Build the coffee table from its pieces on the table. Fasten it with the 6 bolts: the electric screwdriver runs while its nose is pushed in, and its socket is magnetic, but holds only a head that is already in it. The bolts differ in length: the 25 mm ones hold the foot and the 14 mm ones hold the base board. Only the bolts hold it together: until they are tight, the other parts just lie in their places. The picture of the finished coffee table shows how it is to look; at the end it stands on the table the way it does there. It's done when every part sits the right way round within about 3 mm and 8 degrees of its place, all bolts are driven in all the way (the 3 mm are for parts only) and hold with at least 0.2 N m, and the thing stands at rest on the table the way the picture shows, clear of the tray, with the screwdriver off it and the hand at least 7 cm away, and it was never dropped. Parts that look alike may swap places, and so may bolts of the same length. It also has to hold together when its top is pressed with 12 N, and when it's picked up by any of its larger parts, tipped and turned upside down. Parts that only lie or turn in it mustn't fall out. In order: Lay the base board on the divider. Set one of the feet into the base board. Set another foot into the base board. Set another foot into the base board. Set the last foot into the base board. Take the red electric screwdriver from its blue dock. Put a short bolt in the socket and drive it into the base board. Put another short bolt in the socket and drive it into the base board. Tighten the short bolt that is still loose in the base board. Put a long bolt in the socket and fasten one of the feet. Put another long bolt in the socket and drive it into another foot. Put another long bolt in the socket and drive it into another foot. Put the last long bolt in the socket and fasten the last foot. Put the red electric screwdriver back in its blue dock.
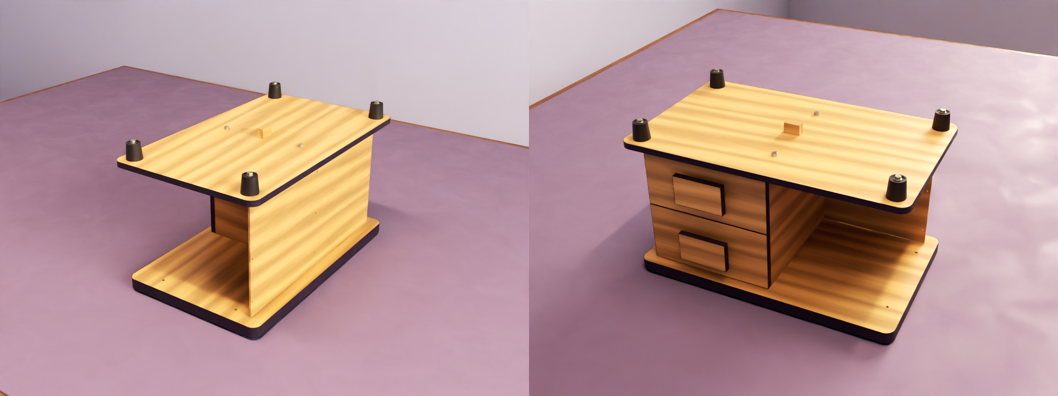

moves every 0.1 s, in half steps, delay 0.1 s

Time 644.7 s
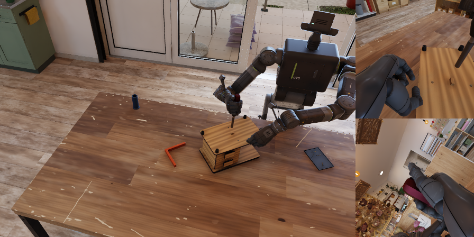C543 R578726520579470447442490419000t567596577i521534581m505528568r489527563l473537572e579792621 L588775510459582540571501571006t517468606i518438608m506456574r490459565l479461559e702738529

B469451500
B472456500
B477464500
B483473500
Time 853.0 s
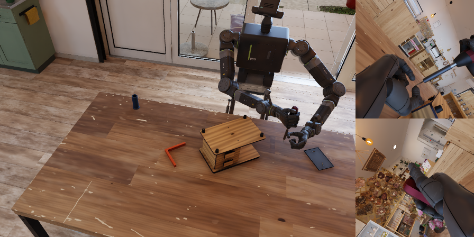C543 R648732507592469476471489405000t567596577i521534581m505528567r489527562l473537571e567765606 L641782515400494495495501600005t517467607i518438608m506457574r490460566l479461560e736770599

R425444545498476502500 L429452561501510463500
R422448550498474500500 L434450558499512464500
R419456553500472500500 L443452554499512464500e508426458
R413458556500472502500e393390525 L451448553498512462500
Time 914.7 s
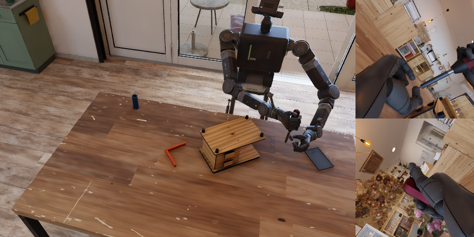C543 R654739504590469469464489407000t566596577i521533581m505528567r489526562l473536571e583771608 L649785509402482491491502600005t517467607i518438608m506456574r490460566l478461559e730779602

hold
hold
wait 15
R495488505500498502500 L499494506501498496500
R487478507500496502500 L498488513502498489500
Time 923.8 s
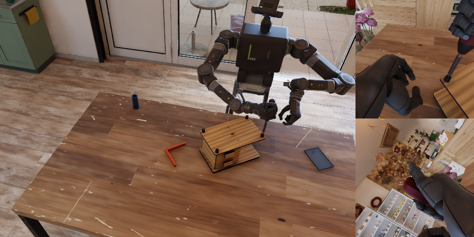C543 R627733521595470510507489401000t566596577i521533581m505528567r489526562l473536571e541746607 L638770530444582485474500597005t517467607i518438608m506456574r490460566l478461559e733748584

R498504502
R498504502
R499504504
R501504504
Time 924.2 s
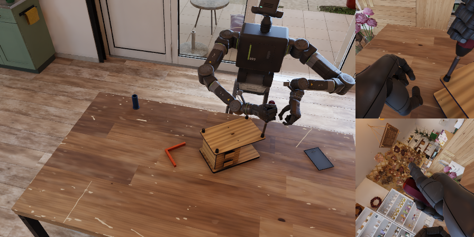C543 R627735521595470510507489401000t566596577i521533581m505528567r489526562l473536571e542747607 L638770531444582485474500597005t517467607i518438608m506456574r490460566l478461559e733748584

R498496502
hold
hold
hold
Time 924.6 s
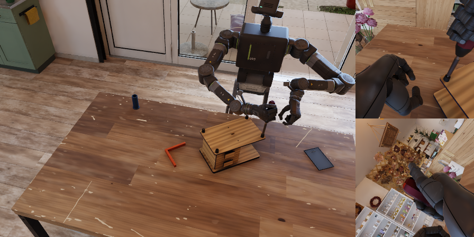C543 R627735520595470510507489401000t566596577i521533581m505528567r489526562l473536571e542747607 L638770530444582485474500597005t517467607i518438608m506456574r490460566l478461559e733748584

hold
R499496504
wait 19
R498502502
R496508503500500500500
R498512502
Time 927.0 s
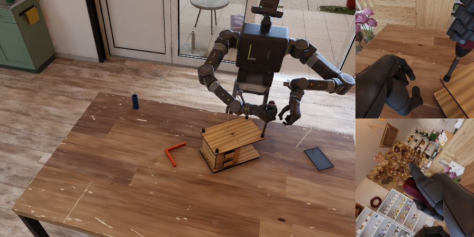C543 R627735521595470510507489401000t567596577i521533581m505528567r489526562l473536571e542747607 L638770531444582485474500597005t517467607i518438608m506456574r490460566l478461559e733748584

R498512500
hold
hold
hold
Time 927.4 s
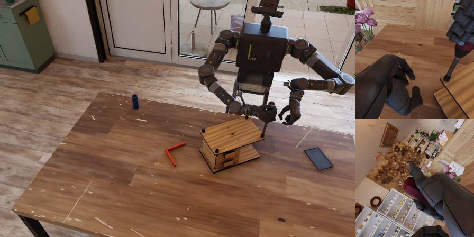C543 R627736520595470510507489401000t567596577i521533581m505528567r489526562l473536571e542747607 L638770530444582485474500597005t517467607i518438608m506456574r490460566l478461559e733748584

R498506502
R498506502
hold
R496508503m500501493
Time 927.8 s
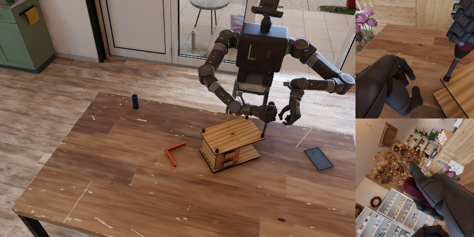C543 R626736521595470511508488401000t567596577i521533581m505528567r489526561l473536571e542747607 L638770530444582485474500597005t517467607i518438608m506456574r490460566l478461559e733748584

hold
R498508500r500502495
R498508498
hold
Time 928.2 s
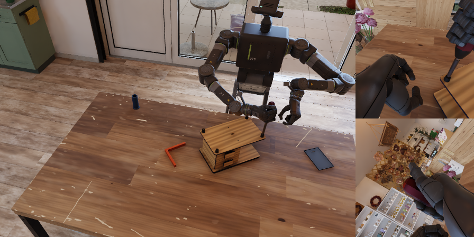C543 R627736520595470511508489401000t566597577i521533581m505528567r489526561l473536571e542747607 L638770530444582485474500597005t517467607i518438608m506456574r490460566l478461559e733748584

hold
hold
hold
hold
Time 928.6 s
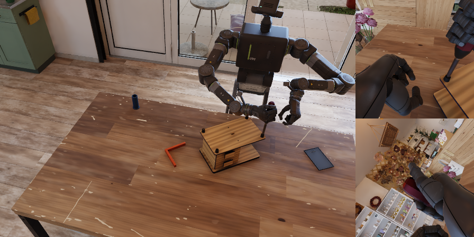C543 R627736521595470510507489401000t566597577i521533581m505528567r489526561l473536571e542747607 L638770531444582485474500597005t517467607i518438608m506456574r490460566l478461559e733748584

hold
hold
hold
hold
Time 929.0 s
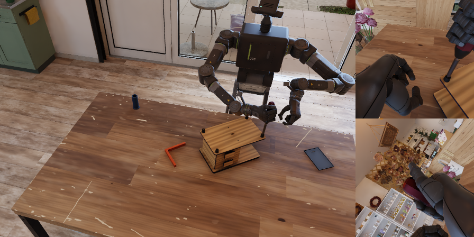C543 R627736520595470510507489401000t566597577i521533581m505528567r489526561l473536571e542747607 L638770531444582485474500597005t517467607i518438608m506456574r490460566l478461559e733748584

hold
hold
R498508502
hold
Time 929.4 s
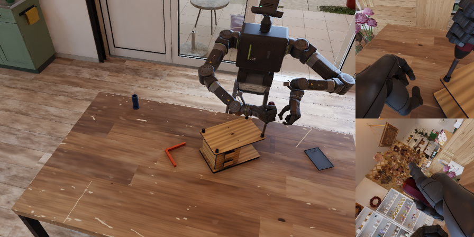C543 R627736521595470510507489401000t566597577i521533581m505528567r489526561l473536571e542747607 L638770531444582485474500597005t517467607i518438608m506456574r490460566l478461559e733748584

hold
hold
hold
hold
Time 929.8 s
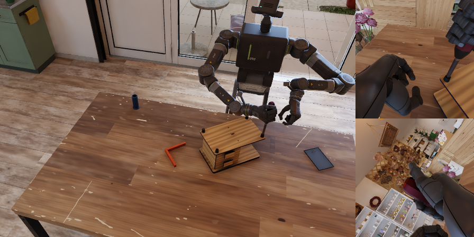C543 R627736521595470510507489401000t566597577i521533581m505528567r489526561l473536571e542747607 L638770531444582485474500597005t517467607i518438608m506456574r490460566l478461559e733748584

hold
hold
R498508502
hold
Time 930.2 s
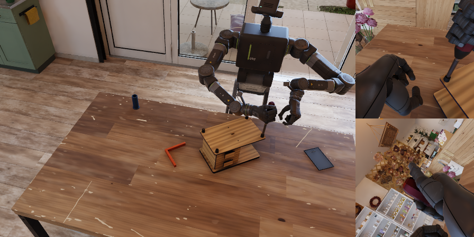C543 R627736521595470510507489401000t566597577i521533581m505528567r489526561l473536571e542748607 L638770531444582485474500597005t517467607i518438608m506456574r490460566l478461559e733748584

hold
hold
hold
hold
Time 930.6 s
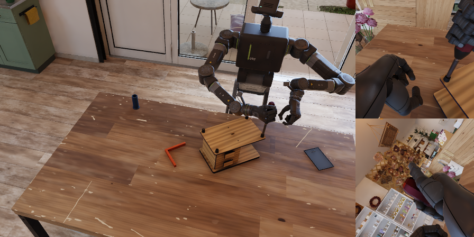C543 R627737521595471510507489401000t566597577i521533581m505528567r489526561l473536571e542748607 L638770531444582485474500597005t517467607i518438608m506456574r490460566l478461559e733748584

R498508502
hold
hold
hold
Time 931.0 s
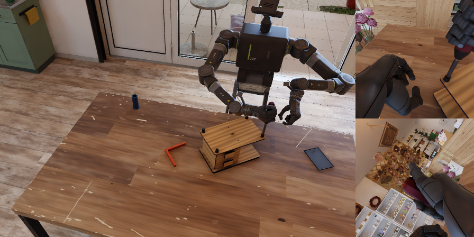C543 R627737521595471510507489401000t566597577i521533581m505528567r489526561l473536571e542748607 L638770531444582485474500597005t517467607i518438608m506456574r490460566l478461559e733748584

hold
R498508500
hold
hold
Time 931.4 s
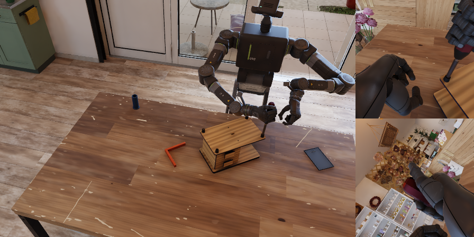C543 R627737520595470510507489401000t566597577i521533581m505528567r489526561l473536571e543748607 L638770531444582485474500597005t517467607i518438608m506456574r490460566l478461559e733748584

hold
R498508502
hold
hold
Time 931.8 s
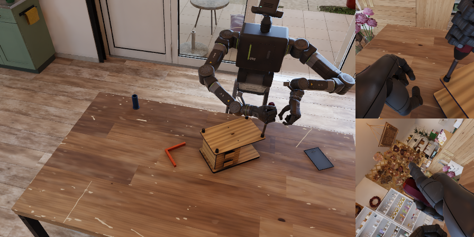C543 R627737520595471510507489401000t566597577i521533581m505528567r489526561l473536571e542748607 L638770531444582485474500597005t517467607i518438608m506456574r490460566l478461559e733748584

hold
hold
hold
R498508502
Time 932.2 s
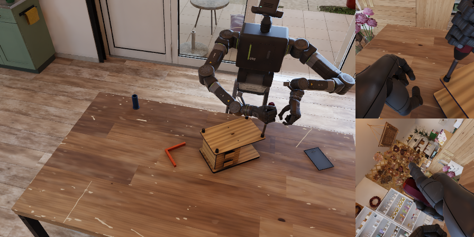C543 R627737520595471510507489401000t566597577i521533581m505528567r489526561l473536571e543748607 L638770531444582485474500597005t517467607i518438608m506456574r490460566l478461559e733748584

hold
hold
hold
R498508500
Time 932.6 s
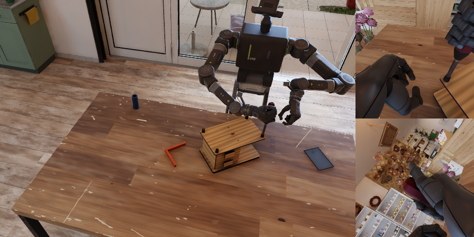C543 R627737521595471510508489401000t566597577i521533581m505528567r489526561l473536571e543748607 L638770531444582485474500597005t517467607i518438608m506456574r490460566l478461559e733748584

hold
hold
hold
Re507524505
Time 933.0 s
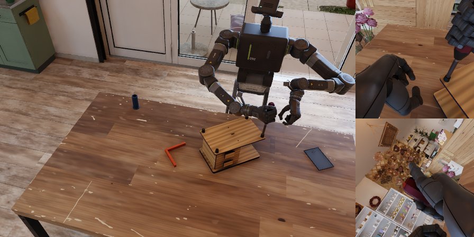C543 R627737521595471510507489401000t566597577i521533581m505528567r489526561l473536571e543748607 L638770531444582485474500597005t517467607i518438608m506456574r490460566l478461559e733748584

hold
hold
hold
R498506502
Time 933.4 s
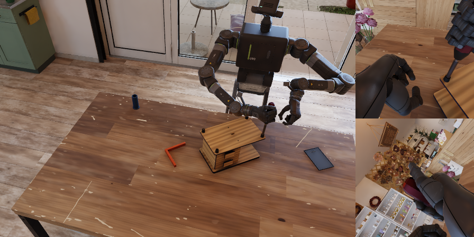C543 R627737520595471510507489401000t566597577i521533581m505528567r489526561l473536571e543750608 L638770531444582485474500597005t517467607i518438608m506456574r490460566l478461559e733748584

R496502503
R496498501
R496492501
R496482503
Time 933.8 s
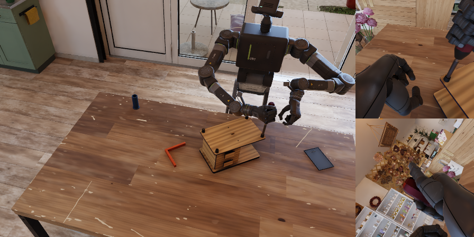C543 R627737520595470510507490401000t566597577i521533581m505528567r489526561l473536571e543750608 L638770531444582485474500597005t517467607i518438608m506456574r490460566l478461559e733748584

R497464505
R497446507
R500438508
R499444506
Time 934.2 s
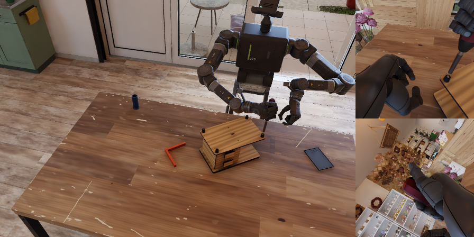C543 R626726521595470510507489401000t566597577i521533581m505528567r489526561l473536571e541745607 L638770531444582485474500597005t517467607i518438608m506456574r490460566l478461559e733748584

R501458504
R500476502
hold
hold
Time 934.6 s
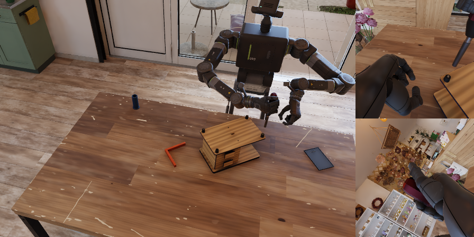C543 R627722521595470510507489401000t566597577i521533581m505528567r489526561l473536571e540742607 L638770530444582485474500597005t517467607i518438608m506456574r490460566l478461559e733748584

hold
hold
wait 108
B504502500
B514506500
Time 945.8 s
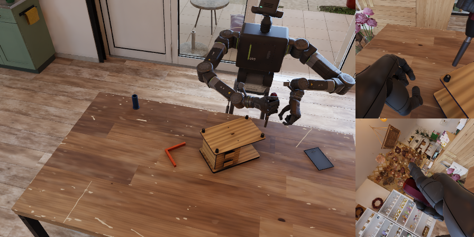C543 R627722521595470510507489401000t566597577i521533581m505528567r489526561l473536571e540742606 L638770530444582485474500597005t517467607i518438608m506456574r490460566l478461559e733748584

B527511500
B539516500
B546520500
B551522500
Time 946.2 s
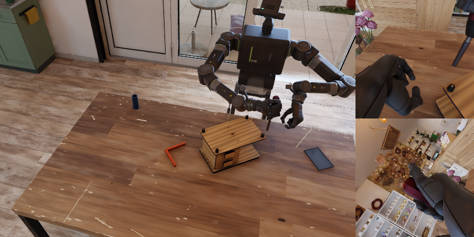C543 R629723504595470510507489401000t566597577i521533581m505528567r489526561l473536571e543742590 L640770514444582485474500597005t517467607i518438608m506456574r490460566l478461559e735748567

B552522500
B549521500
B542518500
B532514500
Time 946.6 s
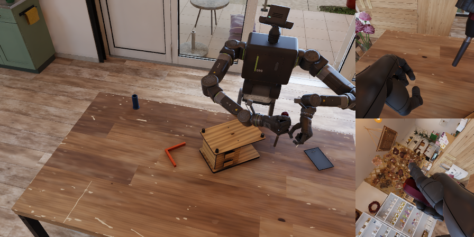C543 R632723480595470510507489401000t566597577i521533581m505528567r489526561l473536571e546742567 L644771490444582485474500597005t517467607i518438608m506456574r490460566l478461559e738748544

B521509500
hold
hold
hold
